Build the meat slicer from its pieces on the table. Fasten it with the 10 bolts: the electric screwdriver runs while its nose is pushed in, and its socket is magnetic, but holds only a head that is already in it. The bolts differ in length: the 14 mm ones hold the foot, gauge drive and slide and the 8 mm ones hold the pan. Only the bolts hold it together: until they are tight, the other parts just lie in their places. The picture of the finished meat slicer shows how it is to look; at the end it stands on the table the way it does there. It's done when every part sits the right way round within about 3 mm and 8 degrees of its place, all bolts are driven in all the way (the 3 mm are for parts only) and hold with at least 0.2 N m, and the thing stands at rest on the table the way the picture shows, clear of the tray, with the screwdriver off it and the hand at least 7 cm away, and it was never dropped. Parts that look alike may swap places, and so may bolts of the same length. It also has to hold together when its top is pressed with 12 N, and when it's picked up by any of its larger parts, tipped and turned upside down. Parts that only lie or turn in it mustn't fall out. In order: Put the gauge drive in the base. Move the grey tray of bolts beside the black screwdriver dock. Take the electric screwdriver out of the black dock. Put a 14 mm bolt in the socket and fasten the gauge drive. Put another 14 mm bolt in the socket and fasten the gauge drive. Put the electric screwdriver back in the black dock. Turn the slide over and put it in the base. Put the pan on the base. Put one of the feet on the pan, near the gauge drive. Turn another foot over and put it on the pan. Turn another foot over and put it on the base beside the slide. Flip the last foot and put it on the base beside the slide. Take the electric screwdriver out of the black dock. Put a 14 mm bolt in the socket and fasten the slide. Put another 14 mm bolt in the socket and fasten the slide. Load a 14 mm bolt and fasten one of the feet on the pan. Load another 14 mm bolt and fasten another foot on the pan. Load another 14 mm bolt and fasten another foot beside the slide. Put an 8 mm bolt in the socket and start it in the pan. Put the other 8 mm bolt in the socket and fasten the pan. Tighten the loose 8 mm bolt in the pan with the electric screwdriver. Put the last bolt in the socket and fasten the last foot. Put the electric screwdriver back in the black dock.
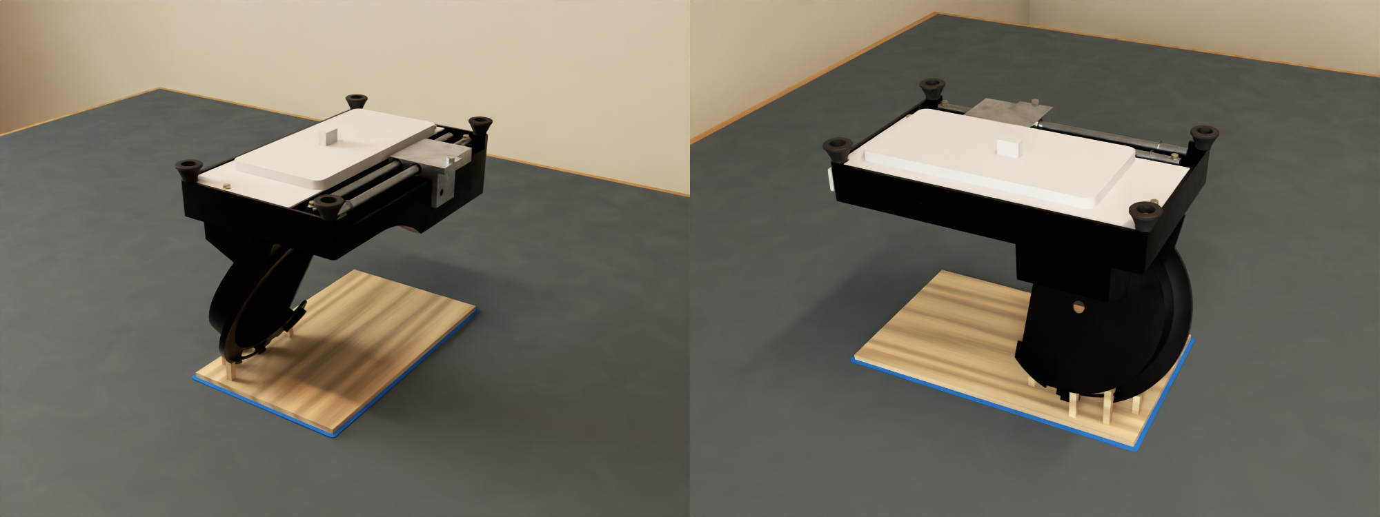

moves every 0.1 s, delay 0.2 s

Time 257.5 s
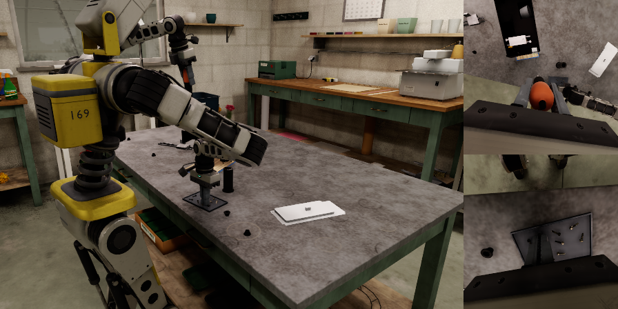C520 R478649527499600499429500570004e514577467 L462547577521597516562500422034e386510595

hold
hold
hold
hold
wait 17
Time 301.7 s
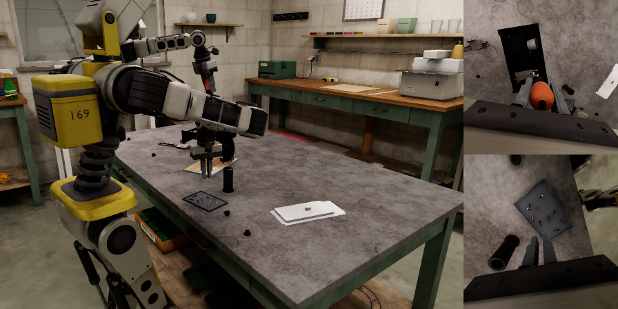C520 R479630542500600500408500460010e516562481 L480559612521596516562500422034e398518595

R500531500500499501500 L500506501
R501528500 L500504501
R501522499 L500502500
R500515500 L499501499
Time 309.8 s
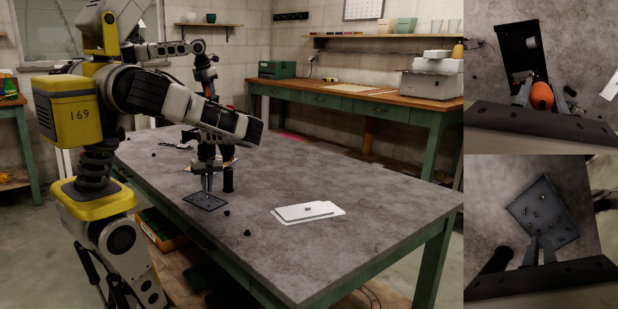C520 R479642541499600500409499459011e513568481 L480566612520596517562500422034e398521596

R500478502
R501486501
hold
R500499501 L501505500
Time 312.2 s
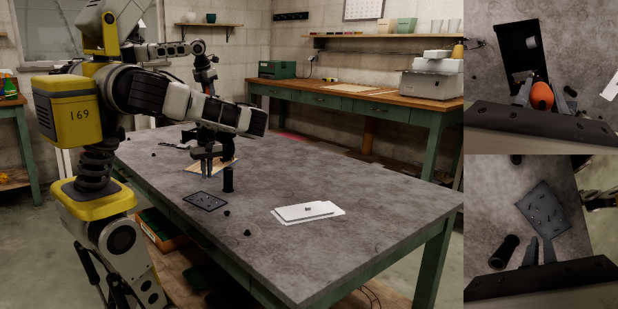C520 R479629542500600500409500459011e516562481 L480567612521596517562500422034e397521596

L500505501
hold
hold
hold
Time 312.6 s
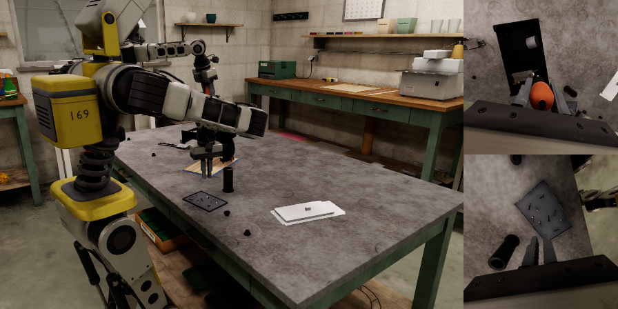C520 R479629542500600500409500459011e516562481 L480567612521596517562500422034e397522596

L500506500
hold
hold
hold
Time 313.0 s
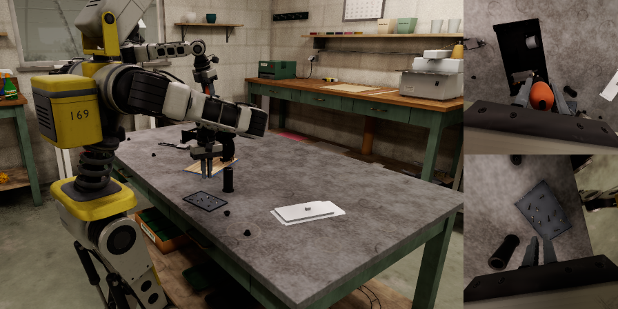C520 R479629542500600500409500459011e516562481 L480567612521596517562500422034e397522596

hold
hold
hold
hold
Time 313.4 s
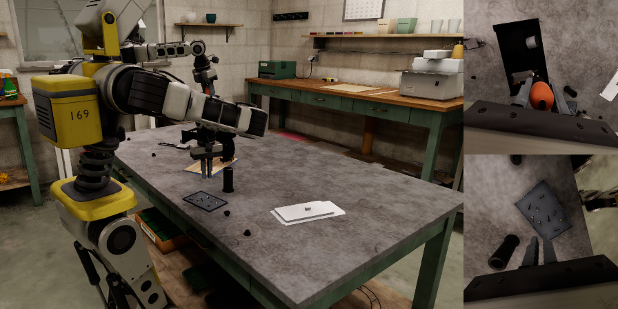C520 R479629542500600500409500459011e516562481 L480567612521596517562500422034e397522596

hold
hold
hold
hold
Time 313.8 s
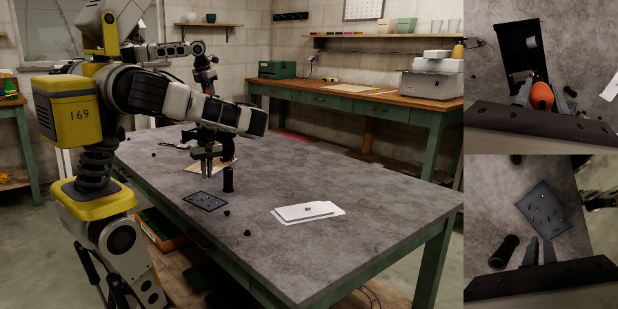C520 R479629542500600500409500459011e516562481 L480567612521596517563500422034e397522596

hold
hold
hold
hold
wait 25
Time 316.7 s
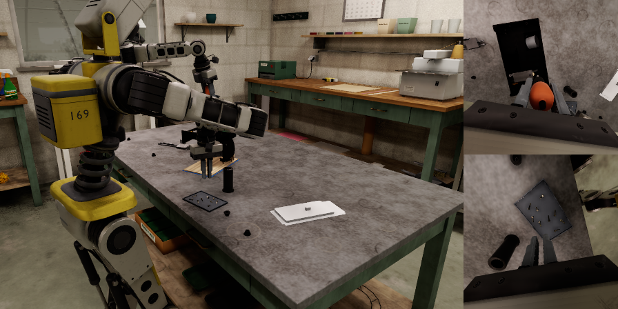C520 R479629542500600500409500459011e516562481 L480567612521596517562500422034e397522596

hold
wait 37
R500502500
R500508500
R500516501500500500503
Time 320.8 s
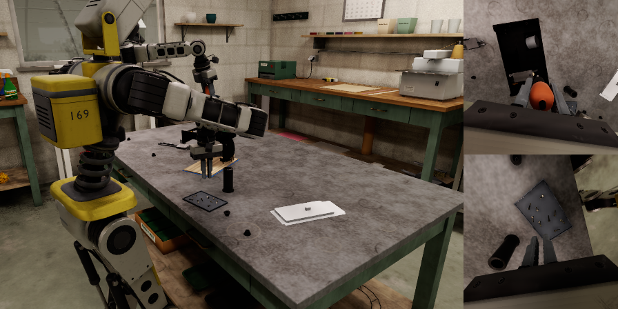C520 R479629542500600500409500459011e516562481 L480567612521596517562500422034e397522596

R500525501
R500532500500499501500e493512501
R500532500500499501496
R500527500
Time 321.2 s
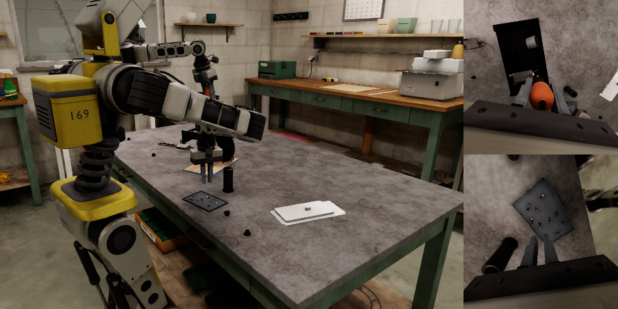C520 R479636542500600500409500459014e514565481 L480567612521596517562500422034e397522596

R500519500
R500511501
R500507500
R501504500
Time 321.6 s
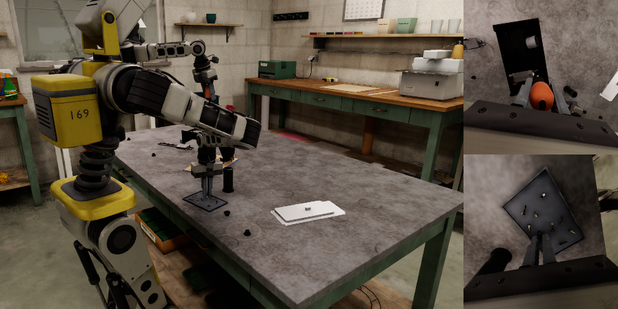C520 R479648542499600500409499458009e512570481 L480567612521596517562500422034e397521596

R501502500
R501502500500500500503
R501502500500500500503
R502502501500500499497
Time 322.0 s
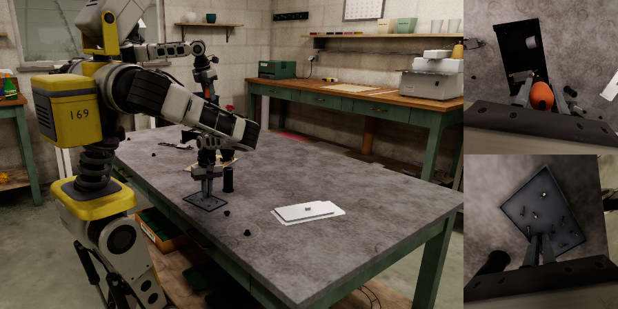C520 R479649542499600500409499458009e511571481 L480567612521596517562500422034e397521596

hold
R500501499
R500501498
R501501498
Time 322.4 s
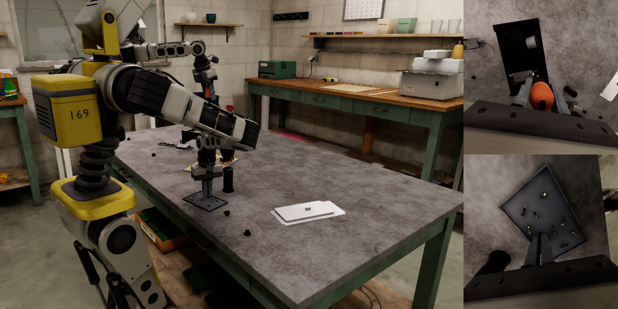C520 R479649542500600500409499458005e511571482 L480567612521596517562500422034e397522596

R501501498
R501501498500500501505
R501501499500500501504
R502501500500500500497
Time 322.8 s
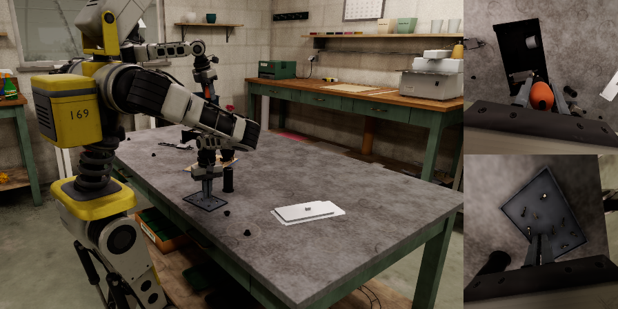C520 R479649541500600500409500458005e511571481 L480567612521596517562500422034e397522596

hold
hold
hold
hold
hold
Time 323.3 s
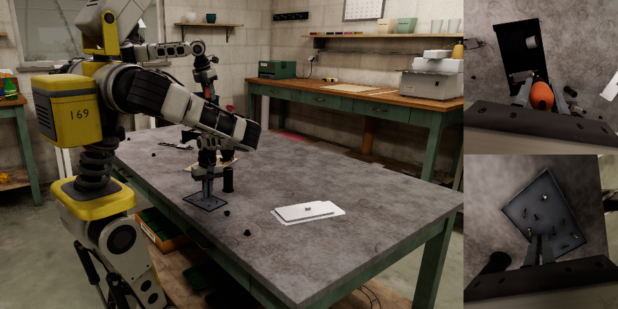C520 R480649541499600500409499458007e512571480 L480567612521596517562500422034e397522596

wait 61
R500501500500500500497
hold
R500501500499501500503
hold
R501501501500500500500
hold
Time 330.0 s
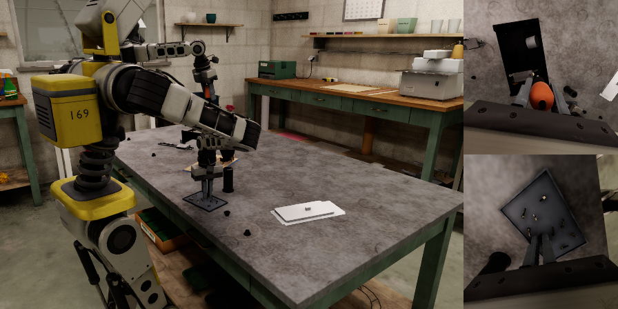C520 R479649541499600499409499459009e511571481 L480567612521596517562500422034e397522596

R500499501
R500494501
R500486501
R500477501
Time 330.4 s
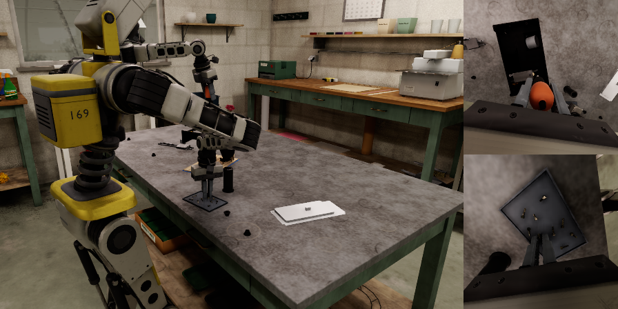C520 R479649541499600500409499459009e511571481 L480567612521596517562500422034e397522596

R500471502
R500468502
R500471501e507484503
R500478501
